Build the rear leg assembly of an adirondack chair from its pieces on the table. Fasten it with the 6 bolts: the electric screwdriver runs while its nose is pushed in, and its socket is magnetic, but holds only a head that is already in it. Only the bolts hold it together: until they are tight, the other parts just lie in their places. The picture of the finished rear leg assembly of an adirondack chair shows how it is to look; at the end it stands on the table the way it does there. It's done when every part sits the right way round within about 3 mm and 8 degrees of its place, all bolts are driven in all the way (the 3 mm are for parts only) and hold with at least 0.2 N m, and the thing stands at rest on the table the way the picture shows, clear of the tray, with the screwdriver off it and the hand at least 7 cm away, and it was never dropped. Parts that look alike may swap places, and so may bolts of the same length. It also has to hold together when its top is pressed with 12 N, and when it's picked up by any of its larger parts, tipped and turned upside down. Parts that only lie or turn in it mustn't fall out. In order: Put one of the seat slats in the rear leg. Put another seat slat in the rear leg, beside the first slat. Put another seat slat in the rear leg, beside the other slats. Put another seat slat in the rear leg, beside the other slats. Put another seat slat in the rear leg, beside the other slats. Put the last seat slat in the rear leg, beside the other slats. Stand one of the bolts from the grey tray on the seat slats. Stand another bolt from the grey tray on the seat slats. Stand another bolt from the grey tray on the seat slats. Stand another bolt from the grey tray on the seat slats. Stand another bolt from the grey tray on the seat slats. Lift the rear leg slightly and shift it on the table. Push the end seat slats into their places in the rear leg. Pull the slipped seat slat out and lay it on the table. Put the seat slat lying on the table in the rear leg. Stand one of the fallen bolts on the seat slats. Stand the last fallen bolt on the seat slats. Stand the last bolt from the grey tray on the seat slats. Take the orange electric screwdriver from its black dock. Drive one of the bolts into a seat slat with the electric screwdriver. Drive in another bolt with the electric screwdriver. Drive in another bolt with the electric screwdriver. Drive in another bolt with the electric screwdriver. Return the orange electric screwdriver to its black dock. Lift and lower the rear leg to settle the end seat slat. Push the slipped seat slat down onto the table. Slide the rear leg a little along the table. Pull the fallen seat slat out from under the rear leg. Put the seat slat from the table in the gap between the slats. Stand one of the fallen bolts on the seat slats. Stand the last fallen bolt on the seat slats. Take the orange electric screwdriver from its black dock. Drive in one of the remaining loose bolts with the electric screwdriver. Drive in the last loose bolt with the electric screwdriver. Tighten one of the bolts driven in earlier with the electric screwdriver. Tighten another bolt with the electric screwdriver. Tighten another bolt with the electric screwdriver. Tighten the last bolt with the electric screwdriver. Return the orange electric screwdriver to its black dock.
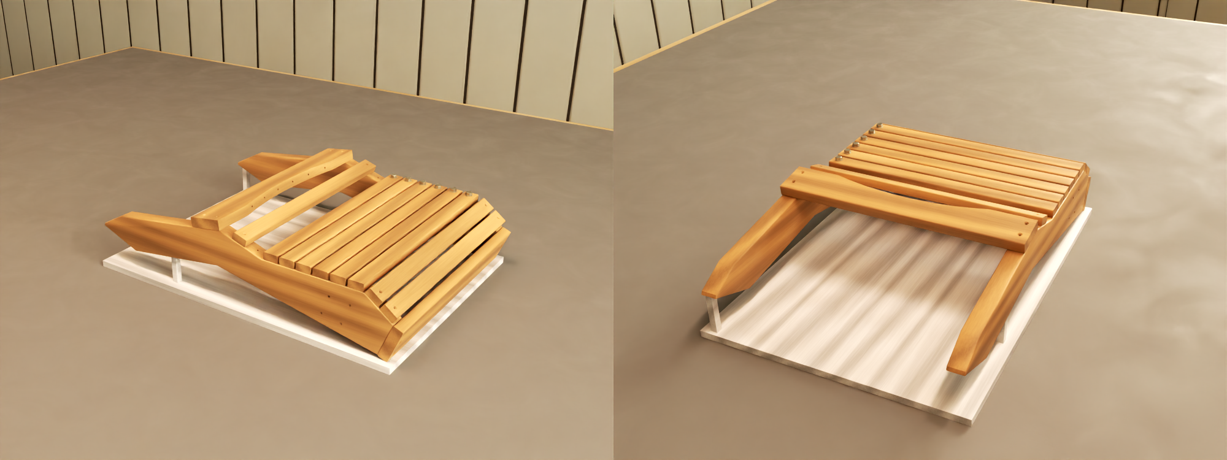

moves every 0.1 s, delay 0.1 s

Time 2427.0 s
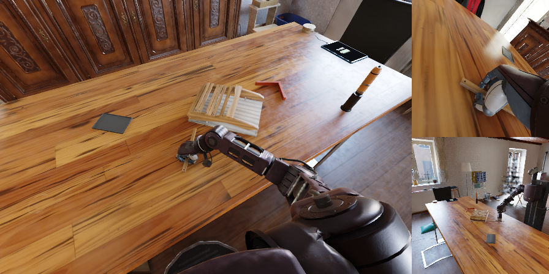C554 R483656334489599492404491527000t514530590i516545592m506538554r492536548l482535544e562611293 E476553

hold
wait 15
Rt502504499
hold
hold
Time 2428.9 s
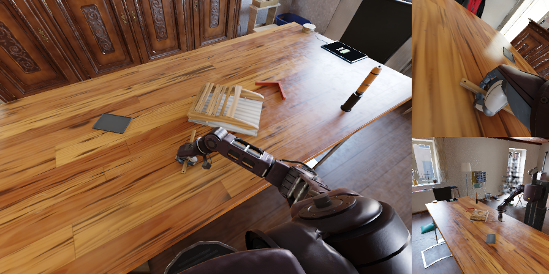C554 R483656333489599492404491527000t515530590i516545592m506538554r492536548l482535544e562612293 E476553

hold
Ri500496498
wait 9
Rt501502499i501498499
Rt500501500i500499500
Rt500498500i500502500
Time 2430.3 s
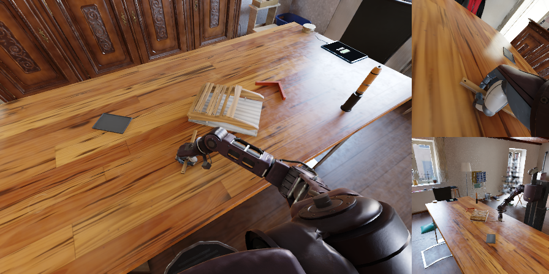C554 R483656333489599492404491527000t515530590i516546592m506538554r492536548l482535544e562612293 E476553

Rt500496500i499504500
Rt500495501i499504500
Rt500496500
Ri500502500
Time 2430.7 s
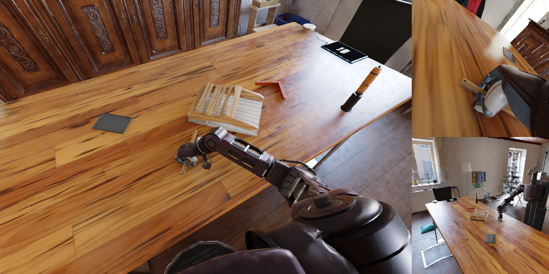C554 R483656333489599492404491527004t514527589i515549592m506538554r492536548l482535544e562612293 E476553

Rt500497501
Rt500492502i499509499m500499503r500499503l500499502
Rt499490502i499507500m500500505r500498505l500498504
Rt499490502r500498505l501498505
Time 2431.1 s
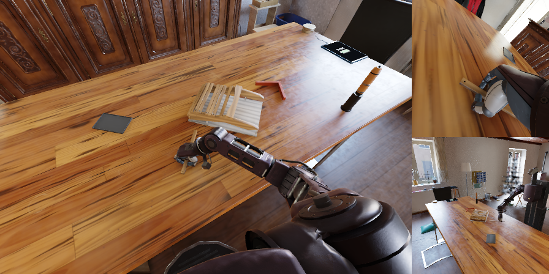C554 R483656333489599492404491527009t514524589i515554591m506537555r492535549l482534545e562612293 E476553

Rt500492502m499500505r500499504
Rt500494501r500500503
Rt500495502m500499503l500500501
Rt500496502
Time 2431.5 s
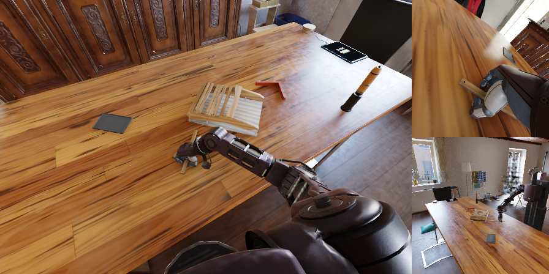C554 R483656333489599492404491527017t514518590i514557592m505537561r492534555l483533549e562612293 E476553

Rt500497502
Rt499498502m500500501
R501502499
R501501499t500499501
R500500499
R500497500
R500493500
R500490502499500500500t500501500
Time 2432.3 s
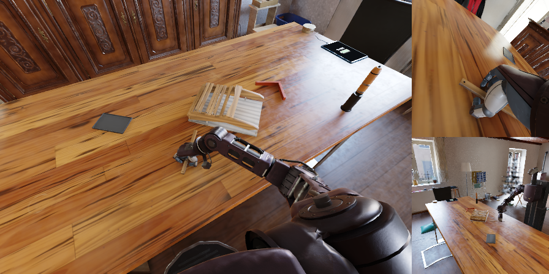C554 R483655333489599492404492527017t514518591i514557592m505537562r492534555l482533550e562611293 E476553

R501491506498499500500t500504499
R502493511497499501500t500505499
R504495517496498501500
R505496520495498501500
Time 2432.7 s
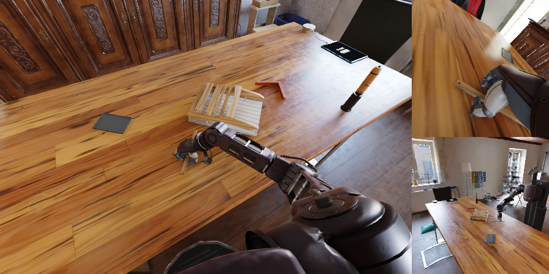C554 R484652335489599490404492526014t514520591i514557592m505537562r492534555l482533550e562610295 E476553

R505496521495497501500
R505496520495497501500
R505496519495497501500
R504497516495498501500
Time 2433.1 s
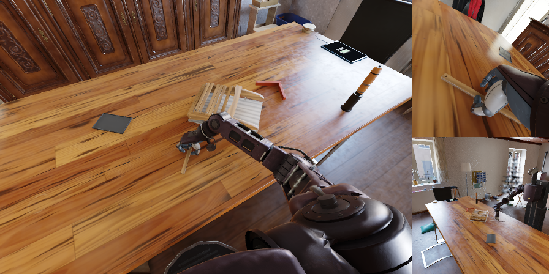C554 R486651343488598482403492523012t514522590i514557592m505537562r492534555l482533550e559607300 E476553

R503498511
R501498506498499500500
hold
R500499501500500500500
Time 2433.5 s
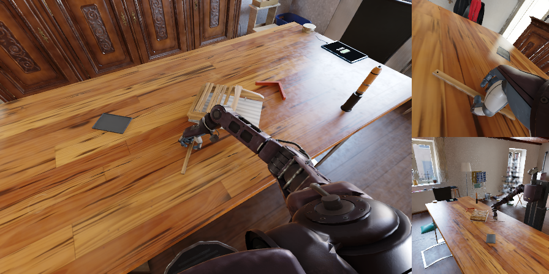C554 R487650348487596477403492521012t514522590i514557592m505537562r492534555l482533550e556605304 E476553

hold
R500500499
hold
hold
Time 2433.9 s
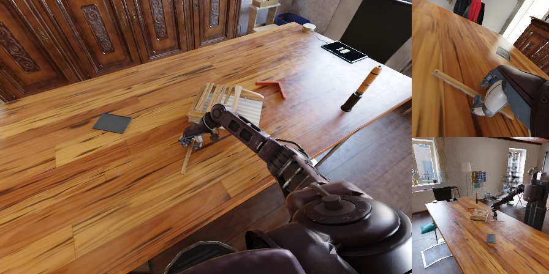C554 R487650348487596477403492521012t514522590i514557592m505537562r492534555l482533550e555605304 E476553

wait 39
R499499499
R499495499e500495500
R499488499e500488500
R500481500e500481500
R500476499e500476500
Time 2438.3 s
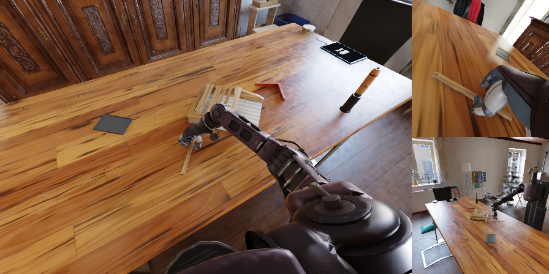C554 R487650348487596477403492521012t514522590i514557592m505537562r492534555l482533550e556606304 E476553

R500471499e500471500
R499466499e500466500
R499463499e499462499
R500461499e498458498
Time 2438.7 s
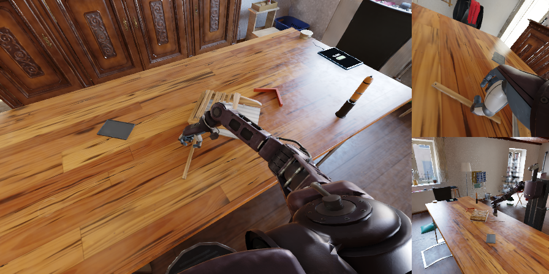C554 R487648348487596477403492522012t514522590i514557592m505537562r492534555l482533550e556605304 E476553

R500461499e496455496
R500461499e494453495
R500464498e492453493
R499468498e490455491
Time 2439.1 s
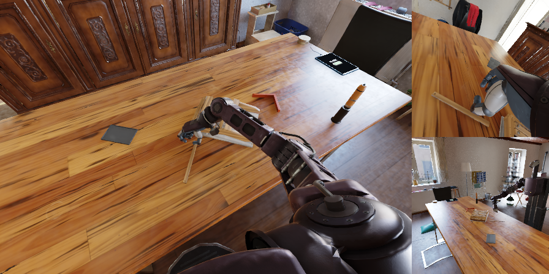C554 R487643348488596477403493521012t514522590i514557592m505537562r492534555l482533550e558603306 E476553

R500472499e489458489
R500477499e488462488
R500484498e488469488
R500491498e488477489
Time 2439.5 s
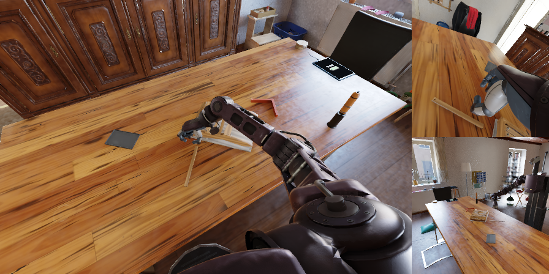C554 R487643348487596477403493521012t514522590i514557592m505537562r492534555l482533550e559602307 E476553

Re490484490
hold
R499500499
hold
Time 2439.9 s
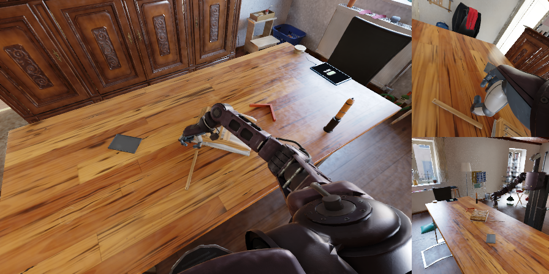C554 R487649348487596477403492521012t514522590i514557592m505537562r492534555l482533550e556604304 E476553

hold
hold
B503497505
B511491518
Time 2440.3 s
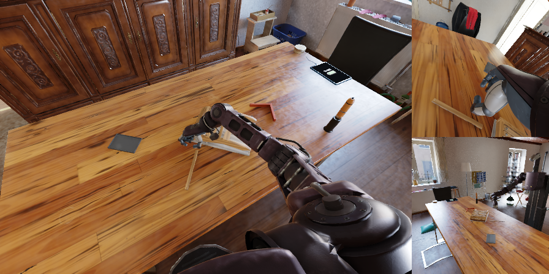C554 R487649348487596477403492521012t514522590i514557592m505537562r492534555l482533550e556604304 E476553

B521482534
B531474549
B540468561
B546465570
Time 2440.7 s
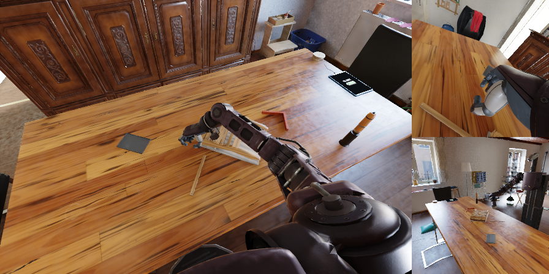C554 R487649349487597477403492522012t514522590i514557592m505537562r492534555l482533550e557604302 E476553

B548463574
B548462574
B545464570
B540468563
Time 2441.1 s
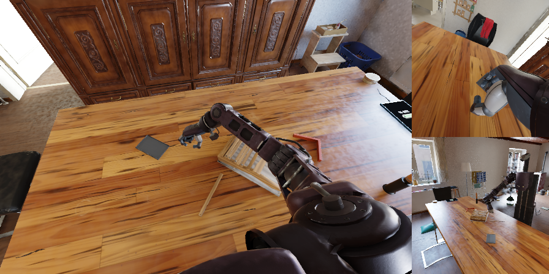C554 R487649348487596477403492522012t514522590i514557592m505537562r492534555l482533550e557604300 E476553

B532474551
B524481537
B513490520
hold
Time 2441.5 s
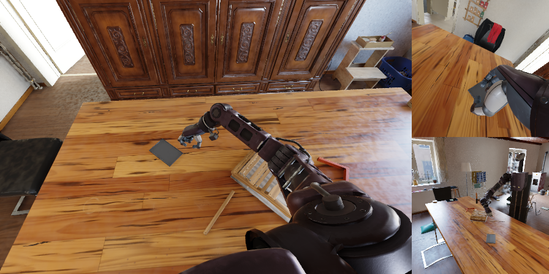C554 R487649347487596477403492521012t514522590i514557592m505537562r492534555l482533550e556604301 E476553

hold
hold
hold
hold
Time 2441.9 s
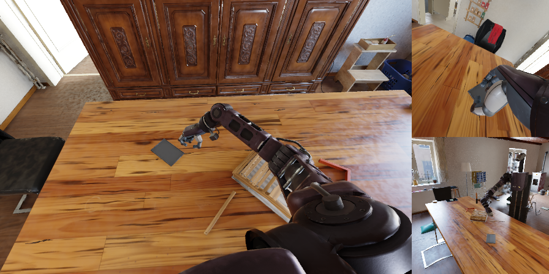C554 R487649348487597477403492521012t514522590i514557592m505537562r492534555l482533550e556604305 E476553

hold
hold
hold
hold
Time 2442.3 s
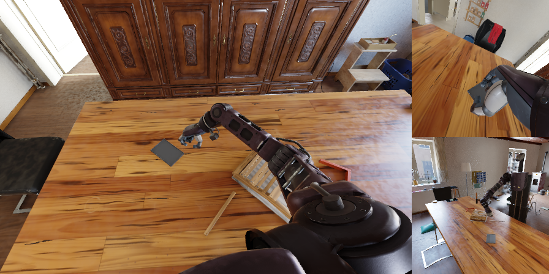C554 R487649348487596477403492522012t514522590i514557592m505537562r492534555l482533550e556604304 E476553

hold
hold
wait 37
R497500497501498500500
R494502492502495499500
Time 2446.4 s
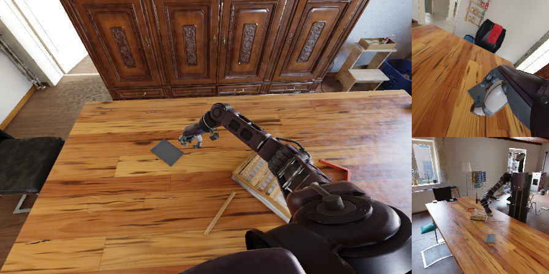C554 R487649348487596477403492521012t514522590i514557592m505537562r492534555l482533550e556604304 E476553

R488505485503489498500e495499503
R483508478504483498500
R479511472506477497500e488497506
R477514464507472497500e486497507
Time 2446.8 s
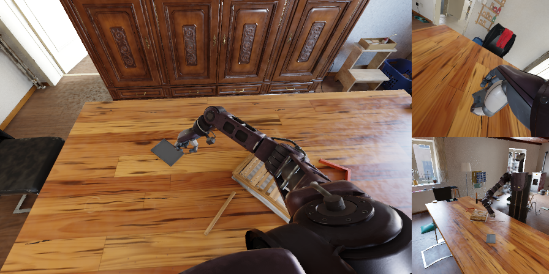C554 R483651342493598480400494504012t514522590i514557592m505537562r492534555l482533550e554604305 E476553

R477516458508467497500e485496508
R480518453508462497500e482496508
R483519449509458497500e480494509
R489522447509455497500e479493509
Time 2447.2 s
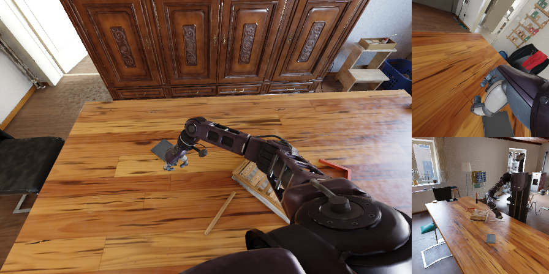C554 R475658327504599490409500459012t514522590i514557592m505537562r492534555l482533550e548603308 E476553

R497524447508452497500e478492509
R506524449507450496500e478491509
R516524453505449496500e478490508
R525524458503449495500e479489508
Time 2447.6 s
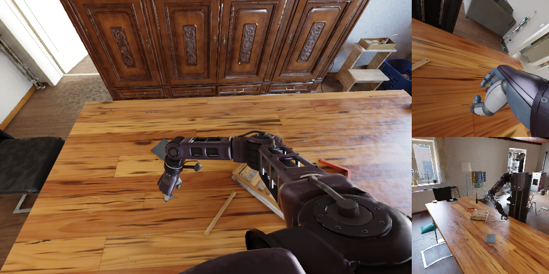C554 R474667308510599507453511413012t514522590i514557592m505537562r492534555l482533550e540600311 E476553

R533523466501450494500e480488508
R539521474500453493500e481488508
R544518483498456492500e483488508
R546514490496459491500e484487507
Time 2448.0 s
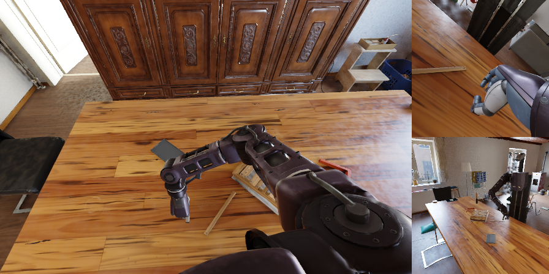C554 R487677296510598515517513402012t514522590i514557592m505537562r492534555l482533550e532596314 E476553

R547510496495463490500e486488506
R544506502495468490500e487488505
R542504505496473490500e489489505
R536501507496478491500e491491504
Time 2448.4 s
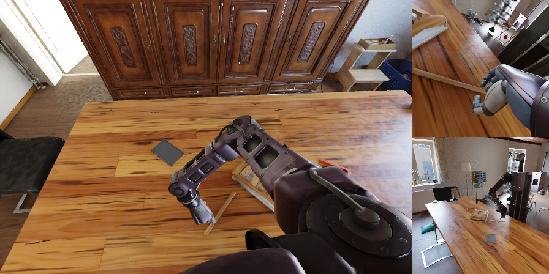C554 R505681295515598515562503422012t514522590i514557592m505537562r492534555l482533550e527591317 E476553

R529500507496483492500e493493503
R521499506497487494500
R512498504499492496500
R506499501
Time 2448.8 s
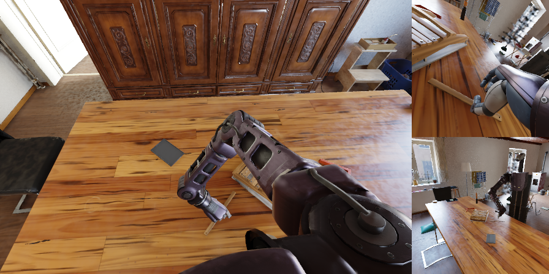C554 R516681297520597515578493437012t514522590i514557592m505537562r492534555l482533550e524588318 E476553

hold
R500500499
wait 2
R499500499
R499503499
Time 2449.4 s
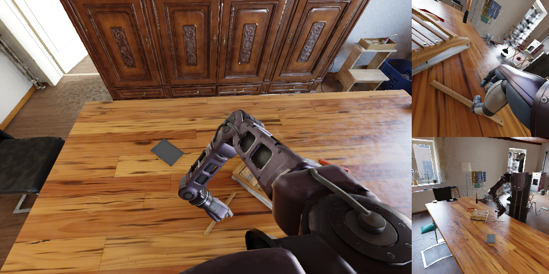C554 R517680298521597515579492439012t514522590i514557592m505537562r492534555l482533550e524588318 E476553

R499507499
R499512499
R499516499e494511492
R499518499
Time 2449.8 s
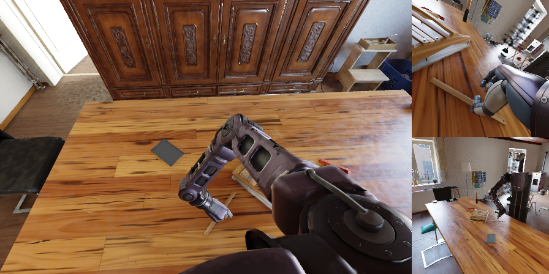C554 R517684298521597515578492438012t514522590i514557592m505537562r492534555l482533550e524590317 E476553

R499517499
R500512499500500500500
R500506499
hold
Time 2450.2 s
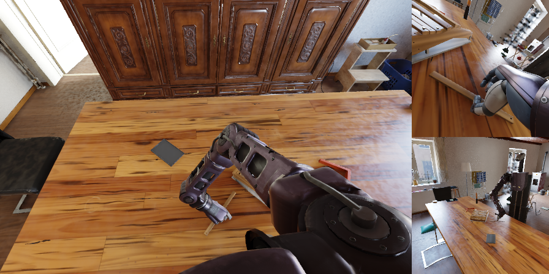C554 R517690298521597515578492438012t514522590i514557592m505537562r492534555l482533550e522594314 E476553

hold
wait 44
R499501499
R499504500
R500507500e503509495
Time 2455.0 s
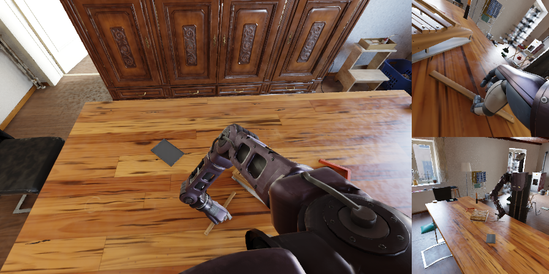C554 R517690298521597515579492439012t514522590i514557592m505537562r492534555l482533550e522595313 E476553

R500510501500501500500
R501511501
R500509500
R499506499
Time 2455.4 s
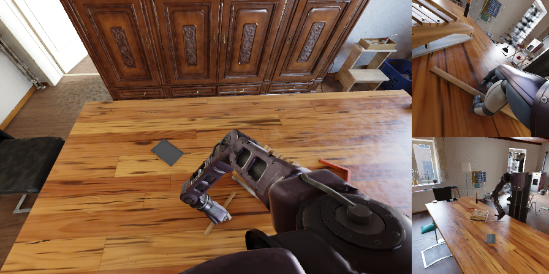C554 R517694298521597514578492438012t514522590i514557592m505537562r492534555l482533550e523598311 E476553

R499504499
hold
hold
hold
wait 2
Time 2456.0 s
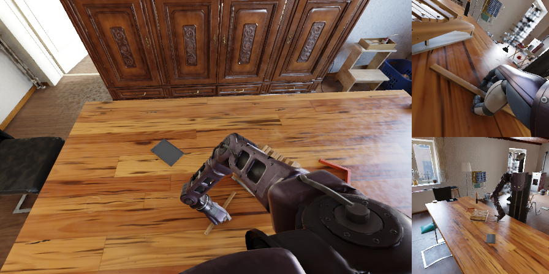C554 R517696298521597515578492438012t514522590i514557592m505537562r492534555l482533550e522600310 E476553

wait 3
R499501500
hold
R499501499
hold
R500501499t500499501
Rt500502501i500495500
hold
Rt500503500i501495500
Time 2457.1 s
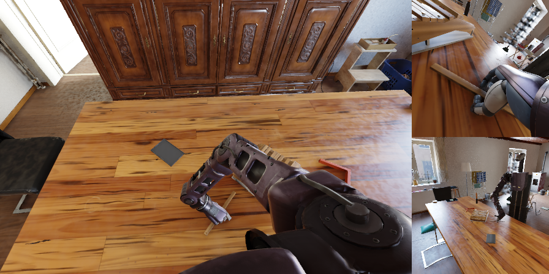C554 R517696298521597515578492438011t514523590i514556592m505537562r492534555l482533550e522600310 E476553

Rt500504500i501495500
R501500499i501495500
Ri500495500
R500500499t500498500i500499499
